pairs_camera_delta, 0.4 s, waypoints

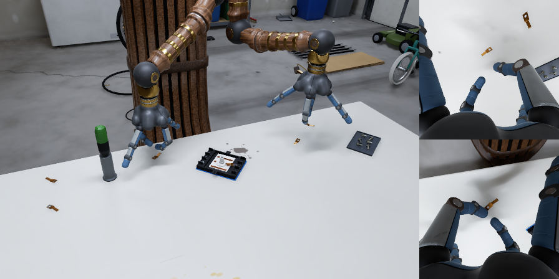R -203 28 1209, -1 83 56, 85 30 -43, 15, tips 0 -17 163, 143 0 160, 0 18 163, -146 0 158. L 366 -87 1247, -1 83 56, 41 -51 76, 33, tips 0 27 179, 146 0 158, 0 -26 179, -146 0 157. Base. Camera 745, 1 -83 -56

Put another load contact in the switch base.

R: position x=-4 y=+45 z=+22 rotation rx=-0.3 ry=+0.3 rz=+0.3 grip=+1 index index_x=+4 index_y=+0 index_z=-4 middle middle_x=+0 middle_y=+0 middle_z=+0 ring ring_x=+0 ring_y=+0 ring_z=+0 | L: position x=+0 y=+0 z=+0 rotation rx=-0.1 ry=+0.1 rz=+0.0 grip=-1 thumb thumb_x=+0 thumb_y=-1 thumb_z=+0 index index_x=+0 index_y=+0 index_z=+0 middle middle_x=+0 middle_y=+0 middle_z=+0 ring ring_x=+0 ring_y=+0 ring_z=+0 | base forward=+0 left=+0 turn_left=+0.0
